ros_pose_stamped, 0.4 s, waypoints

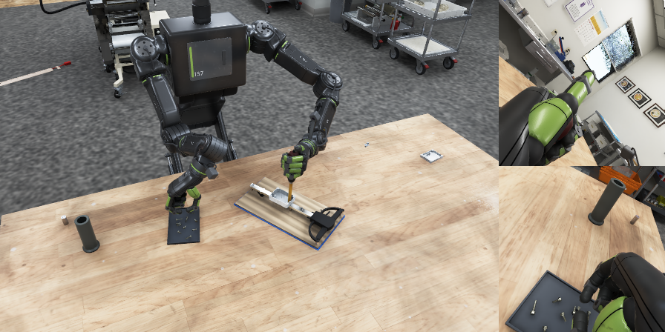R 552 -239 58, 20 -3 -98, -17 -99 0, 3, tips 18 34 106, 18 60 108, 7 44 74, -10 40 66, -22 39 59. L 592 33 217, -1 -99 12, -99 0 -13, 0, tips 68 -95 80, 21 -40 77, 5 -35 72, -11 -33 70, -29 -46 76. Base. Camera 1404 -378 907, -73 30 -62, 37 93 1
right_pose: {position: {x: 0.5516, y: -0.2386, z: 0.0584}, orientation: {x: 0.991, y: -0.084, z: 0.100, w: 0.008}}
right_gripper: {position: 0.0029}
right_thumb: {thumb_x: 0.0176, thumb_y: 0.0339, thumb_z: 0.1063}
right_index: {index_x: 0.0185, index_y: 0.0599, index_z: 0.1082}
right_middle: {middle_x: 0.0066, middle_y: 0.0438, middle_z: 0.0738}
right_ring: {ring_x: -0.0097, ring_y: 0.0401, ring_z: 0.0663}
right_little: {little_x: -0.0217, little_y: 0.0395, little_z: 0.0592}
left_pose: {position: {x: 0.5921, y: 0.0335, z: 0.2168}, orientation: {x: 0.434, y: -0.500, z: 0.560, w: 0.498}}
left_gripper: {position: 0.0000}
left_thumb: {thumb_x: 0.0675, thumb_y: -0.0946, thumb_z: 0.0795}
left_index: {index_x: 0.0213, index_y: -0.0402, index_z: 0.0769}
left_middle: {middle_x: 0.0048, middle_y: -0.0351, middle_z: 0.0717}
left_ring: {ring_x: -0.0113, ring_y: -0.0333, ring_z: 0.0698}
left_little: {little_x: -0.0288, little_y: -0.0461, little_z: 0.0759}
base: {forward: 0.0000, left: 0.0000, turn_left: 0.000}

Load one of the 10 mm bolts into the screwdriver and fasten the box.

right_pose: {position: {x: 0.5514, y: -0.2410, z: 0.0534}, orientation: {x: 0.990, y: -0.095, z: 0.102, w: 0.010}}
right_gripper: {position: 0.0026}
right_thumb: {thumb_x: 0.0177, thumb_y: 0.0338, thumb_z: 0.1063}
right_middle: {middle_x: 0.0066, middle_y: 0.0435, middle_z: 0.0732}
right_ring: {ring_x: -0.0097, ring_y: 0.0401, ring_z: 0.0664}
right_little: {little_x: -0.0214, little_y: 0.0396, little_z: 0.0585}
left_pose: {position: {x: 0.5922, y: 0.0344, z: 0.2105}, orientation: {x: 0.435, y: -0.496, z: 0.560, w: 0.501}}
left_thumb: {thumb_x: 0.0646, thumb_y: -0.0959, thumb_z: 0.0800}
left_index: {index_x: 0.0214, index_y: -0.0403, index_z: 0.0733}
left_middle: {middle_x: 0.0048, middle_y: -0.0365, middle_z: 0.0672}
left_ring: {ring_x: -0.0114, ring_y: -0.0348, ring_z: 0.0661}
left_little: {little_x: -0.0288, little_y: -0.0457, little_z: 0.0743}
base: {forward: -0.0001, left: 0.0001, turn_left: 0.001}
